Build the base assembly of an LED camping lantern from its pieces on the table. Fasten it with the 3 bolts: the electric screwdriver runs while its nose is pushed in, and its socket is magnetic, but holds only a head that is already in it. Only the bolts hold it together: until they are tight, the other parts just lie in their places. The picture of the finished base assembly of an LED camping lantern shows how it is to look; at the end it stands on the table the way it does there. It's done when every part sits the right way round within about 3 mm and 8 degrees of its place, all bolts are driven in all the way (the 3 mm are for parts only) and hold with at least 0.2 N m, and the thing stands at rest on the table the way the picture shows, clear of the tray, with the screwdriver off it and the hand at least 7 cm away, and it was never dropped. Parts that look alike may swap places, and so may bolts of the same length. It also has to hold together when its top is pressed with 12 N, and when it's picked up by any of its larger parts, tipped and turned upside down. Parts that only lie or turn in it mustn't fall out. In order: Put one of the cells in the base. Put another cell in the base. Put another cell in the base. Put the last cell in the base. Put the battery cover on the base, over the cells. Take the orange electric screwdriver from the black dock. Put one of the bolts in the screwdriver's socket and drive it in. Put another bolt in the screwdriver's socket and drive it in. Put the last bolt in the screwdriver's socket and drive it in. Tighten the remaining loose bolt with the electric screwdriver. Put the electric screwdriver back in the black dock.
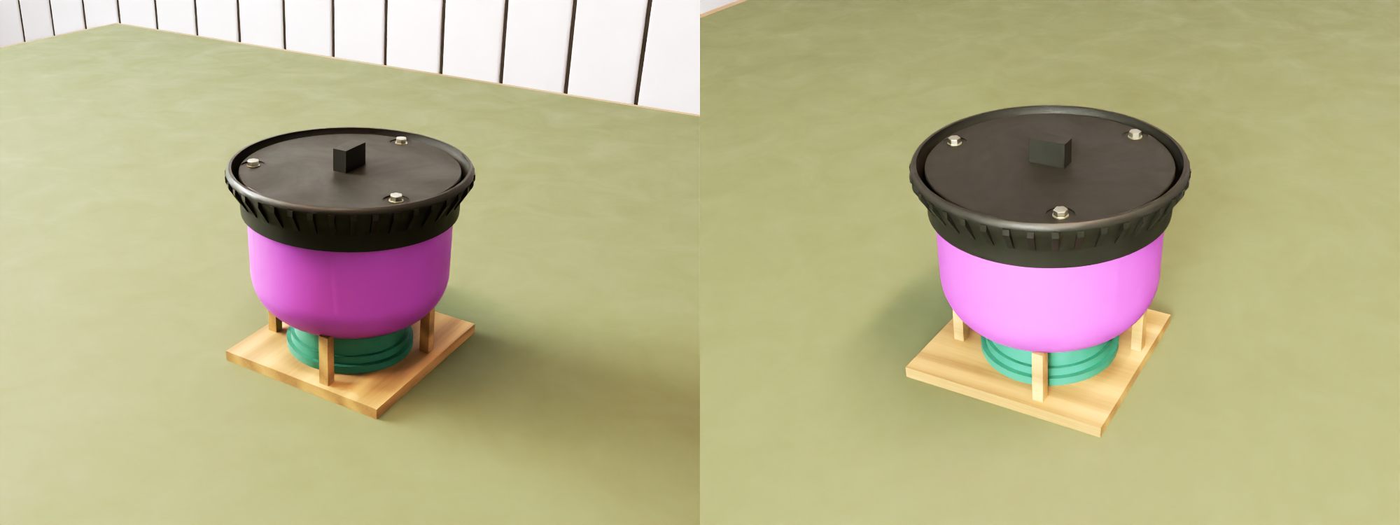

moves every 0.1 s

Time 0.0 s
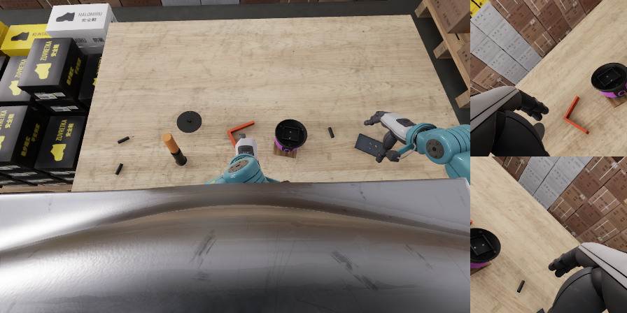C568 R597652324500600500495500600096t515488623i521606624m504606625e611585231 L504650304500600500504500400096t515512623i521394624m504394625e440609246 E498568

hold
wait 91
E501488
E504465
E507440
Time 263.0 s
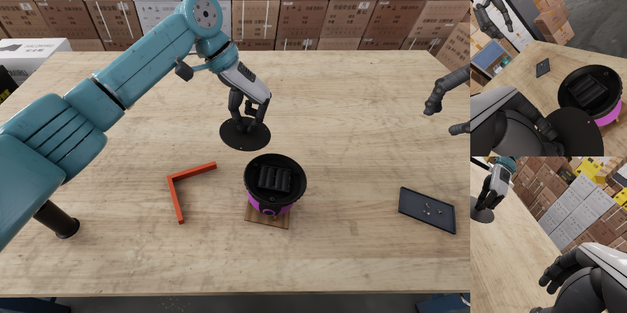C550 R588561322491598519460479589029t515525624i524569625m506569625e634553236 L507586343493600493401495516000t515464624i516445625m507455564e443554302 E500550

L530503497507506494500
L520505498504503496500
L510505500502501497500
L504502500
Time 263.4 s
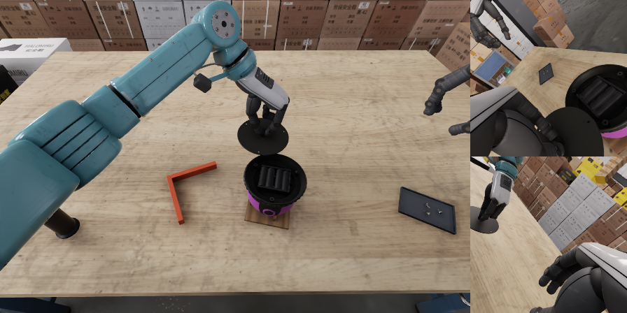C550 R588561322491598519460479589029t515525624i524569625m506569625e634553236 L517588342500600500402500522000t515464624i516445625m507455564e447555301 E500550

hold
hold
hold
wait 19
Lt502493498
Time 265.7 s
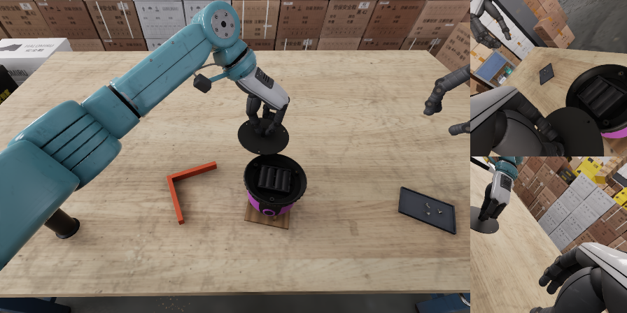C550 R588561322491598519460479589029t515525624i524569625m506569625e634553236 L517588342500600501402500522000t515464624i516445625m507455564e447556301 E500550

hold
hold
hold
Lt501494498
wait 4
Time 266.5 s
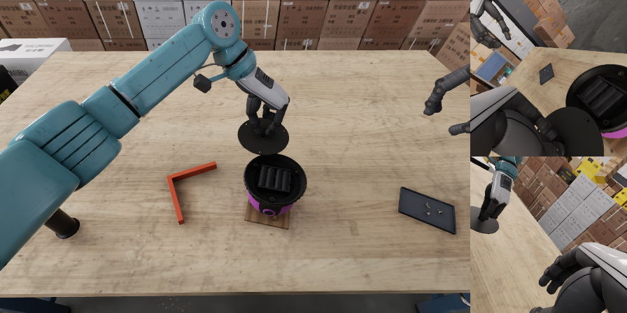C550 R588561322491598519460479589029t515525624i524569625m506569625e634553236 L517588342500600501402500522000t516464624i516445625m507455564e447556301 E500550

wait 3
L500500499
L501501492
L503501484
L505501476499499500500
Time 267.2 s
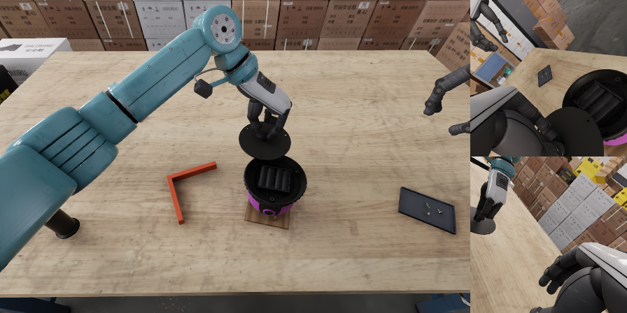C550 R588561322491598519460479589029t515525624i524569625m506569625e634553236 L518588338500600501402500522000t516464624i516445625m507455564e445558300 E500550

L506501470t500494498e486512497
L507502468498499499500
L507502468498499499500
L506504470
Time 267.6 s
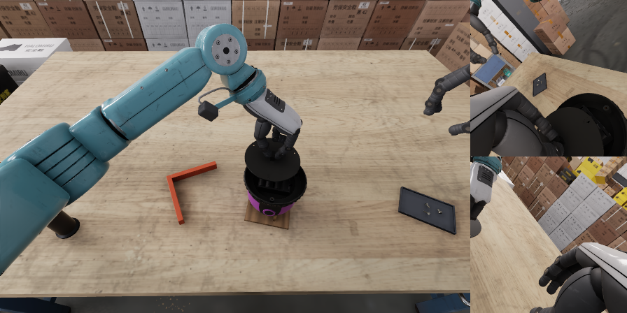C550 R588561322491598519460479589029t515525624i524569625m506569625e634553236 L521589324501600499402501520000t515464624i516445625m507455564e440563299 E500550

L505505473499499500500
L504508481
L502510491
L500508498
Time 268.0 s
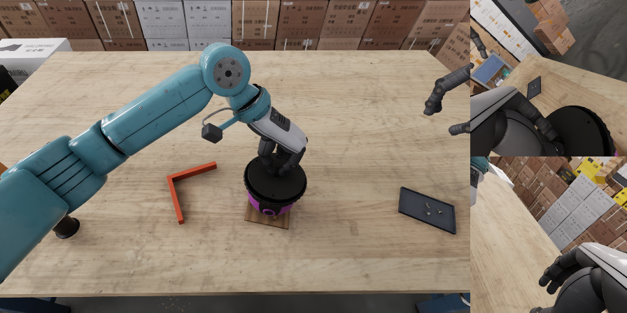C550 R588561322491598519460479589029t515525624i524569625m506569625e634553236 L522592318501600498402501519000t515464624i516445625m507455564e438567297 E500550

L500503500
hold
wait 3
L500500500500499500500
hold
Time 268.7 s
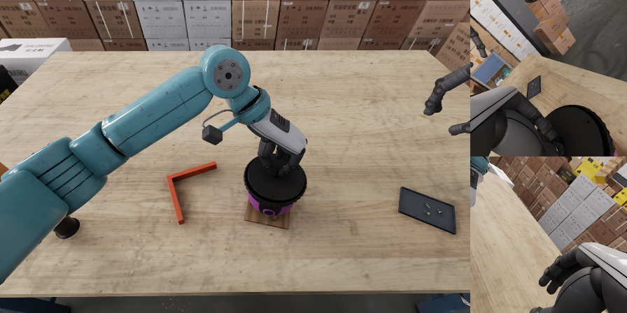C550 R588561322491598519460479589029t515525624i524569625m506569625e634553236 L522592318501600498402501518000t515464624i516445625m507455564e438568297 E500550

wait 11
L500501500
L499502500
L499503500
hold
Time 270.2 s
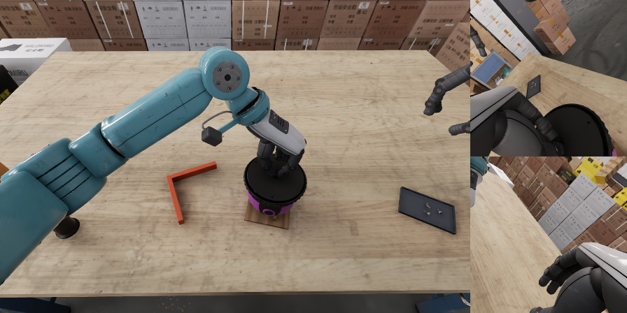C550 R588561322491598519460479589029t515525624i524569625m506569625e634553236 L522593318501600498402501518000t515464624i516445625m507455564e438568297 E500550

L500502500
L500502500
L500502500t501493499
L500500500
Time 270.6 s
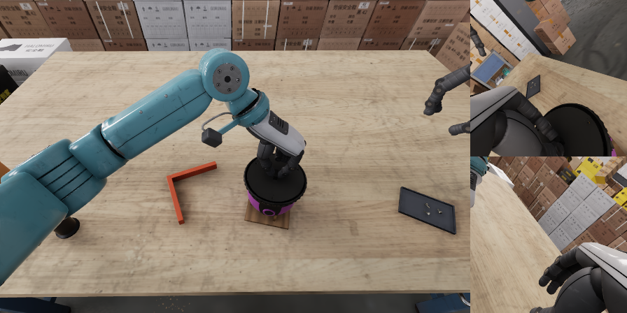C550 R588561322491598519460479589029t515525624i524569625m506569625e634553236 L522594318501600498402502518000t515464624i516446625m507455564e438569297 E500550

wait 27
Lt501496499i501503499
Lt500499500i500501500
Lt500501500i500499500
Lt500502500i500499500
Lt500502500i500498500
hold
hold
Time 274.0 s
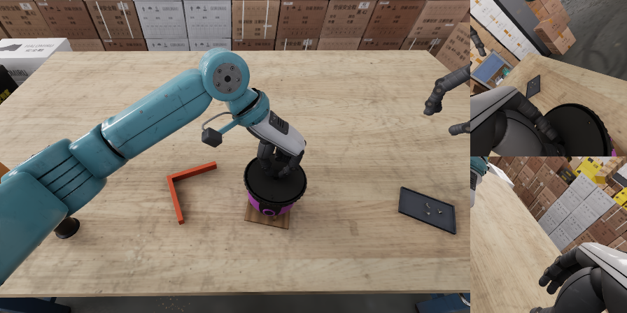C550 R588561322491598519460479589029t515525624i524569625m506569625e634553236 L522594318501600498402501518002t515466625i517443625m507455564e438569297 E500550

hold
Lt500503500i499495500
Li498494500m500500502
Li498493500m500503505
Li498495500m500501504
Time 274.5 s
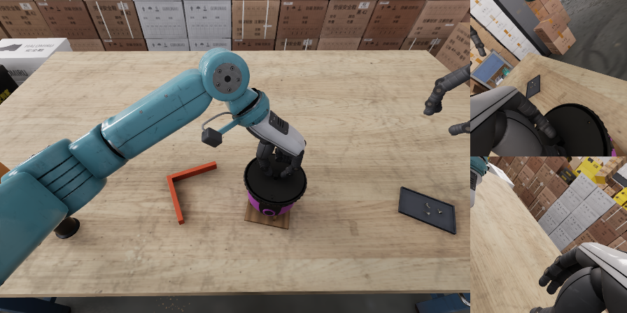C550 R588561322491598519460479589029t515525624i524569625m506569625e634553236 L522594318501600498402501518007t515469625i515437625m507457568e438569297 E500550

Li499495500
Lm500500502
L500498500m500500502
L500492500m500500502
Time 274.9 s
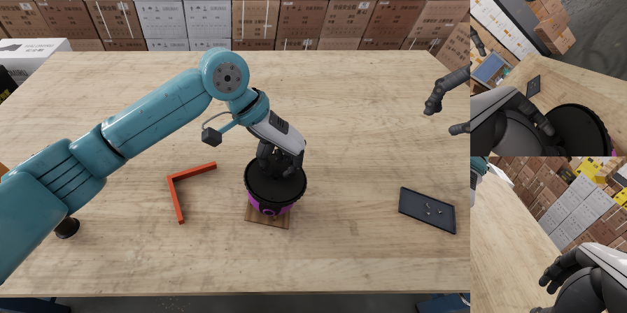C550 R588561322491598519460479589029t515525624i524569625m506569625e634553236 L522593318501600498402501518009t515469625i515434625m507457570e438568297 E500550

L500486502t500501500i500501500m500500502
L500483506i500502500m500500502
L500483511m499500502
L499486512t500501500m499500502
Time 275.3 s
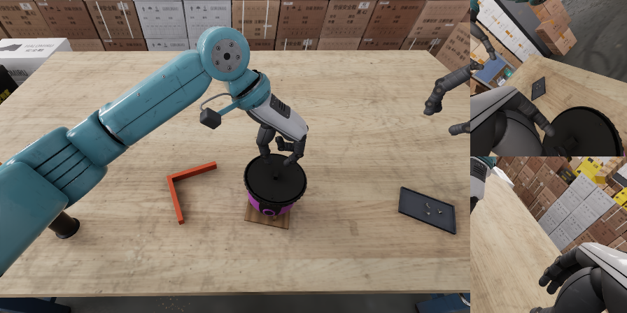C550 R588561322491598519460479589029t515525624i524569625m506569625e634553236 L522586321501600498402501518009t515470625i515435625m506457573e439565299 E500550

L499490510i500501500m500500502
L500495506
hold
hold
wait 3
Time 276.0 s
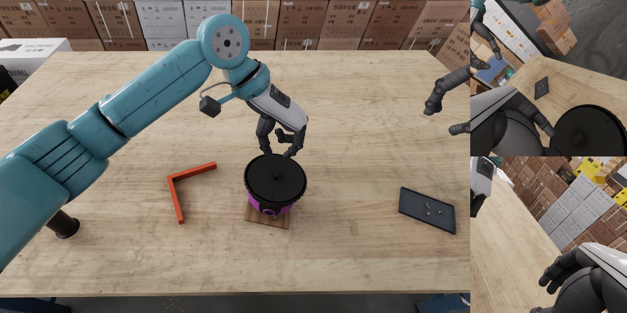C550 R588561322491598519460479589029t515525624i524569625m506569625e634553236 L522584323501600498402501518009t515471625i515435625m507457574e441562299 E500550

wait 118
L500501499
L500503497501501499500
L500504496
L500504496501501500500
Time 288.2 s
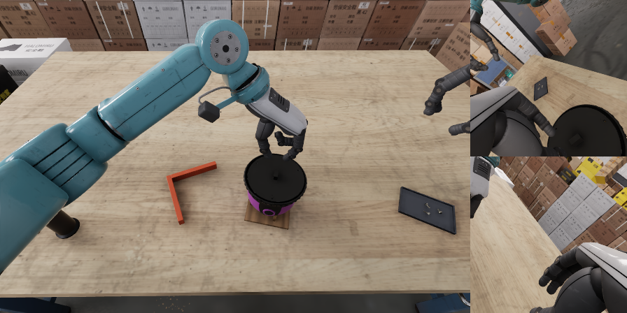C550 R588561322491598519460479589029t515525624i524569625m506569625e634553236 L522585322502600499402502519009t515471625i515435625m507457574e440563299 E500550

L500504496501501500500
L500504496
L500504496501501499500
L500503496
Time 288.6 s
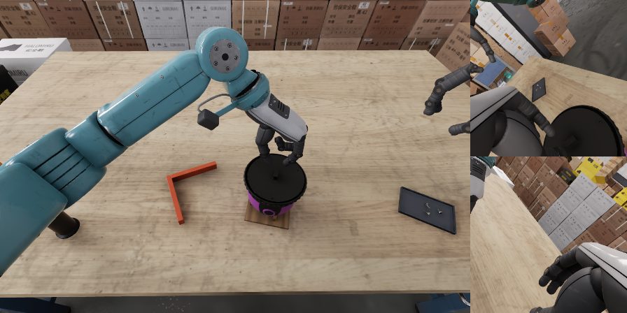C550 R588561322491598519460479589029t515525624i524569625m506569625e634553236 L522587320503600501402502521009t515471625i515435625m507457574e439565298 E500550

L500503496
L500504497501501500500
L500505497
L500505497
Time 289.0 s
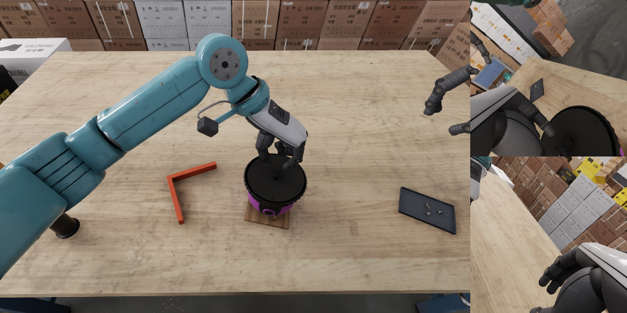C550 R588561322491598519460479589029t515525624i524569625m506569625e634553236 L522589319503600502402502522009t515471625i515435625m507457574e438566298 E500550

L500505497
L500504498500501499500
L500504498501501499500
L500505498
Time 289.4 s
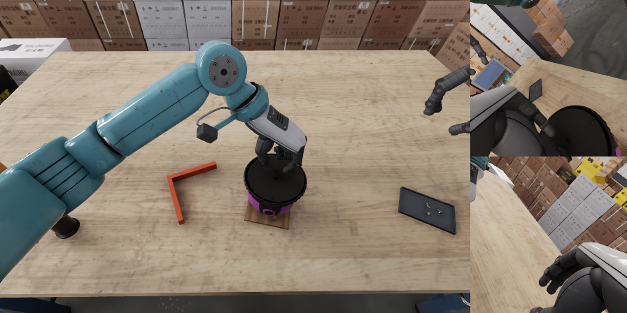C550 R588561322491598519460479589029t515525624i524569625m506569625e634553236 L522591318504600502403503522009t515471625i515435625m507457574e437568297 E500550

L500506498
L500506499
L500505500
L500505500
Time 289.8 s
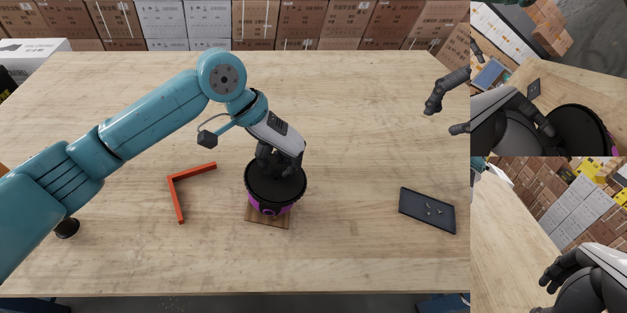C550 R588561322491598519460479589029t515525624i524569625m506569625e634553236 L522593318504600503403503522009t515471625i515435625m507457574e437569297 E500550

L500506500
L500506500
L500500500
hold
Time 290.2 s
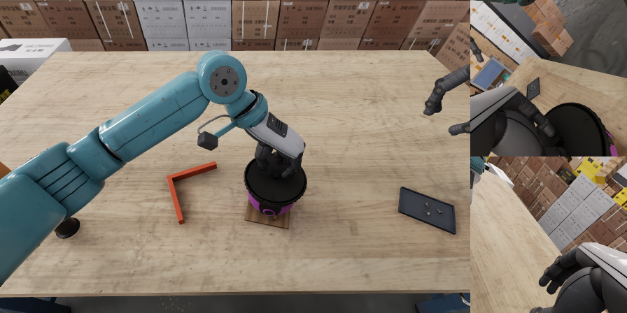C550 R588561322491598519460479589029t515525624i524569625m506569625e634553236 L522594318503600503403503522009t515471625i515436625m507457574e437570296 E500550

hold
hold
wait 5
Lt500496500i500503500
Lt501494500i501505500
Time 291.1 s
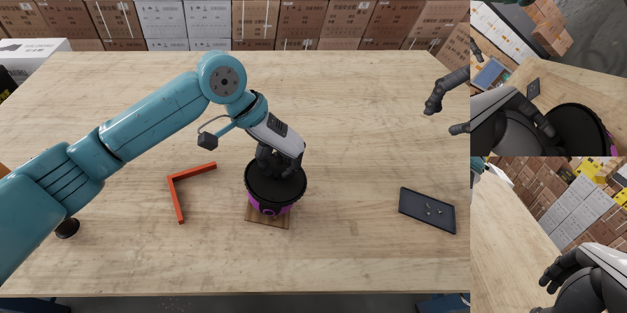C550 R588561322491598519460479589029t515525624i524569625m506569625e634553236 L522594318504600503403503522007t515469625i515437625m507457574e437570296 E500550

Lt500494500
Lt500495500i500505500
Lt500495500i500505500
Lt500495500i500505500
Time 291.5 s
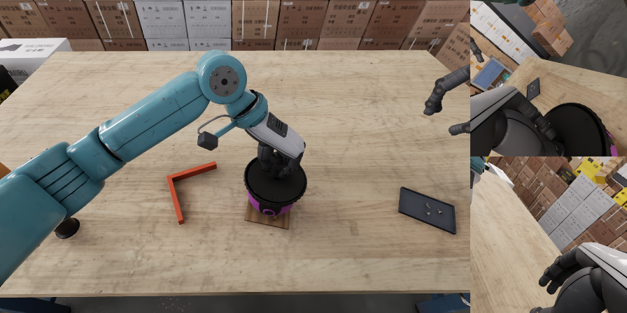C550 R588561322491598519460479589029t515525624i524569625m506569625e634553236 L522594318504600503403503522000t515463625i516442626m507457574e437570296 E500550

Lt500498500i500503500
Lt501495498i501504498m500500499
Lt500493497i501507497m500500497
hold
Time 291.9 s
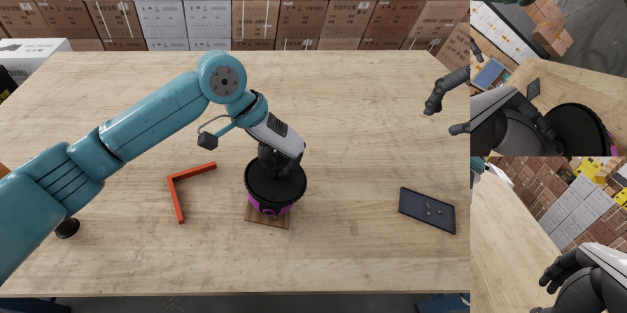C550 R588561322491598519460479589029t515525624i524569625m506569625e634553236 L522594318504600503403503522000t515462624i516443625m507457572e437570296 E500550

Lt500492498i501508498m500500497
Lt501492498m500500497
Lm500500497
Lm500500497
Lm500500497
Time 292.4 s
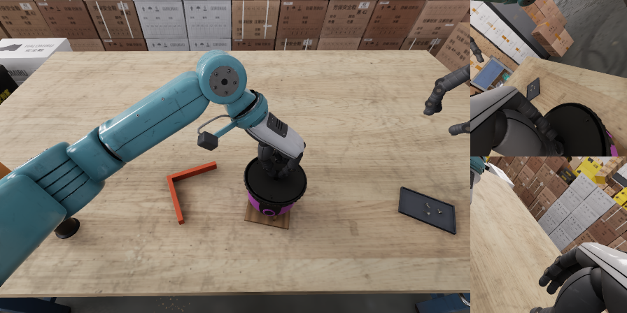C550 R588561322491598519460479589029t515525624i524569625m506569625e634553236 L522594318504600503403503522000t515462625i516444626m507456568e437570296 E500550

Lm500500497
hold
Lm500499498
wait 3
L500500500500500501500
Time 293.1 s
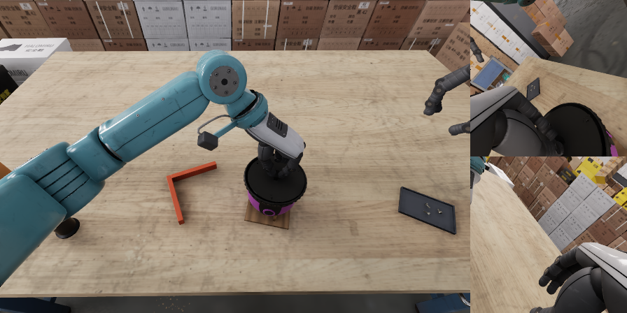C550 R588561322491598519460479589029t515525624i524569625m506569625e634553236 L522594318504600503403503522000t515462625i516444626m507455565e437570296 E500550

L501499499499500502500
L502499499498501503500
hold
L500500500500500500500
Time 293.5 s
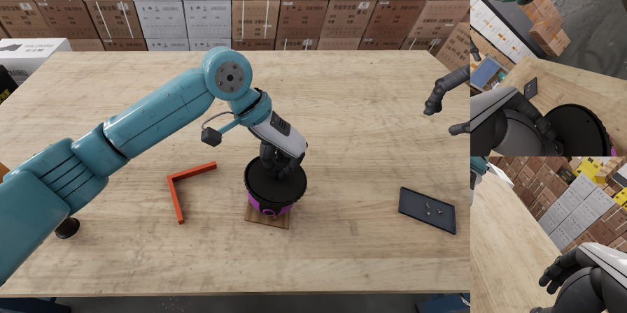C550 R588561322491598519460479589029t515525624i524569625m506569625e634553236 L522593317500600501403500523000t515462625i516444626m507455565e439568297 E500550

hold
hold
hold
hold
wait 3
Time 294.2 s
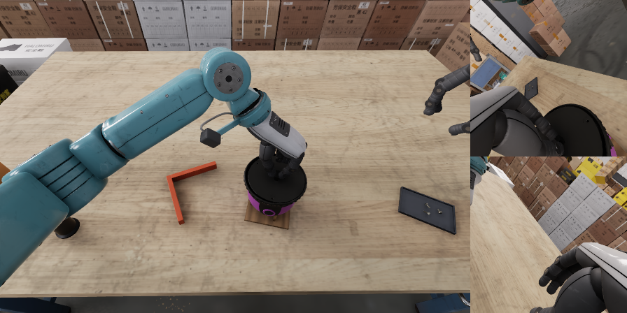C550 R588561322491598519460479589029t515525624i524569625m506569625e634553236 L522593317501600501403501523000t515462625i516444626m507455565e438569297 E500550

hold
hold
Lt502492498
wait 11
Li501507498
hold
hold
hold
hold
hold
hold
hold
Lt501491497
hold
hold
hold
hold
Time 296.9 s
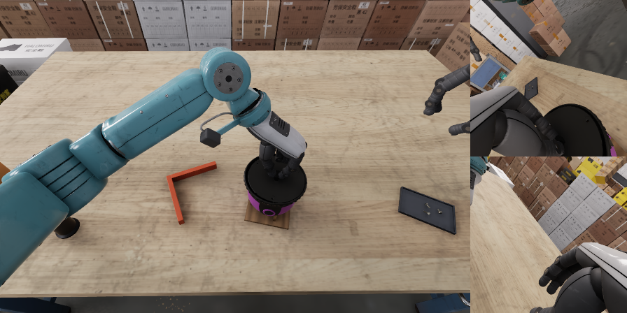C550 R588561322491598519460479589029t515525624i524569625m506569625e634553236 L522593317501600501403501523000t515462625i516444626m507455565e438569297 E500550

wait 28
L500500500500500501500
L500500500499498501500
L499500501499497501500
L499500501500497500500
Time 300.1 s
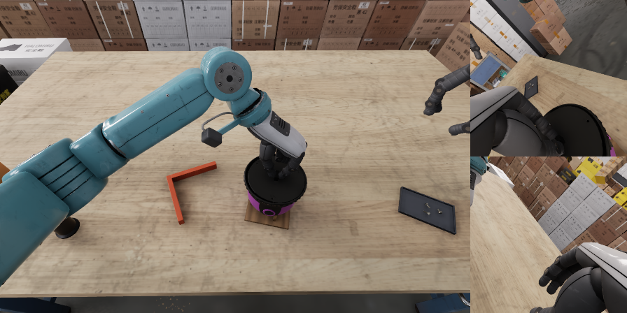C550 R588561322491598519460479589029t515525624i524569625m506569625e634553236 L522593317500600500402500521000t515462625i516444626m507455565e438568297 E500550

hold
hold
L500501500
hold
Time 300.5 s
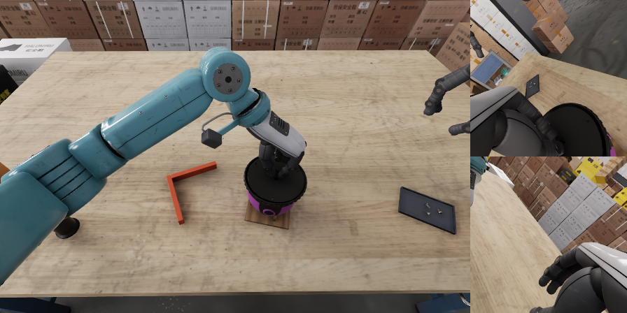C550 R588561322491598519460479589029t515525624i524569625m506569625e634553236 L522593317500600501402500519000t515462625i516444626m507455565e438569297 E500550

L500501500
hold
Li501508497
hold
Lt501492498
hold
hold
hold
hold
hold
hold
hold
hold
hold
hold
hold
hold
hold
hold
hold
hold
hold
Li501507498
hold
hold
hold
L500501500
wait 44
Lt501496499i501504499
Lt500499500i500501500
Lt500501500i500499500
Lt500502500i500498500
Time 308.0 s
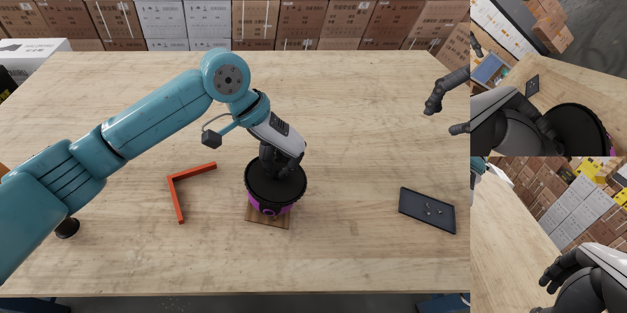C550 R588561322491598519460479589029t515525624i524569625m506569625e634553236 L522594317500600501402500519000t515463625i516442626m507455565e438569297 E500550

Lt500502500i500498500
Lt500503500i499497500
Lt500503500i499497500
Lt500503500
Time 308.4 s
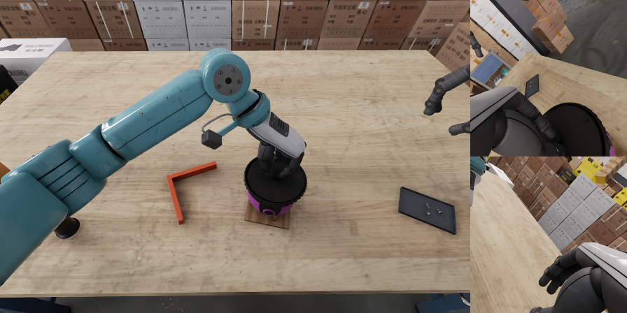C550 R588561322491598519460479589029t515525624i524569625m506569625e634553236 L522594317500600501402500519004t515466625i515439626m507455565e438569297 E500550

hold
hold
Lt501504500i500497500m500500502
Lt500502499m500499504
Li500498499m500501507
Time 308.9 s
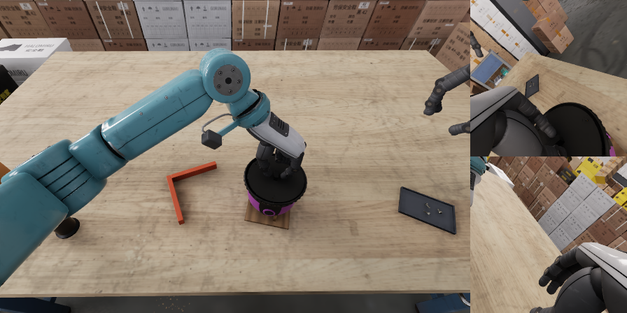C550 R588561322491598519460479589029t515525624i524569625m506569625e634553236 L522594317500600501402500519008t515469625i515437626m507455568e438569297 E500550

Li500500499
Lt500501500m499500502
Lm499500502
L500497500
L500491500m500500502
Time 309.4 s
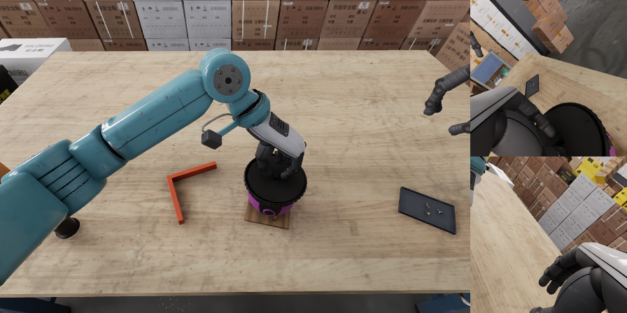C550 R588561322491598519460479589029t515525624i524569625m506569625e634553236 L522594317500600501402500519008t515470624i516437625m506456572e438569297 E500550

L500485502i500499500m500500502
L500483506
L500484510t500501500
L500486512
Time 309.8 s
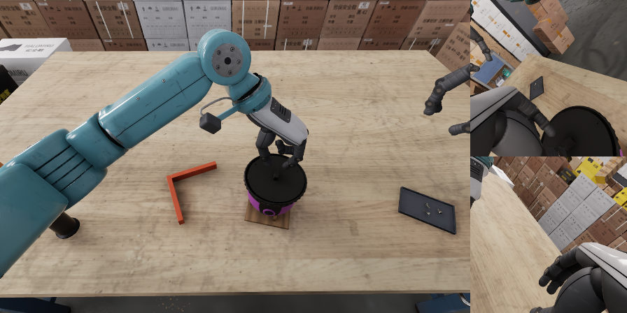C550 R588561322491598519460479589029t515525624i524569625m506569625e634553236 L522588319500600501402500519008t515470624i516436625m506456574e439565298 E500550

L500490509
L500495505
hold
hold
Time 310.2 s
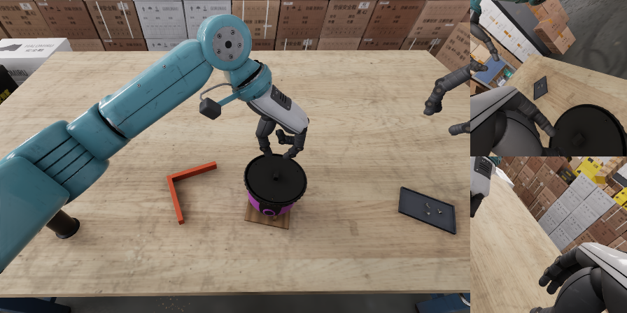C550 R588561322491598519460479589029t515525624i524569625m506569625e634553236 L522584322500600501402500519009t515471624i516436625m506456574e441562299 E500550

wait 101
L500499500
L500493500
L500486500
L500479500
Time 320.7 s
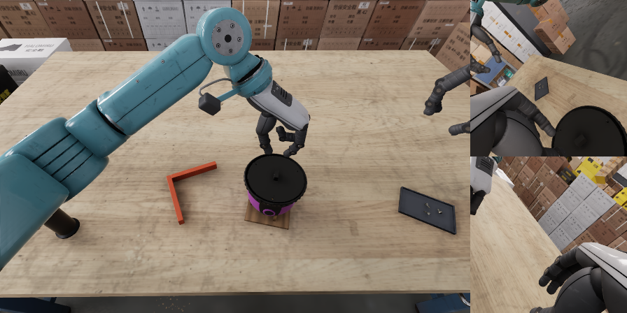C550 R588561322491598519460479589029t515525624i524569625m506569625e634553236 L522581322500600501402500519009t515471624i516436625m506456574e441561300 E500550

L500473500
L501467500
L501464499
L500466499
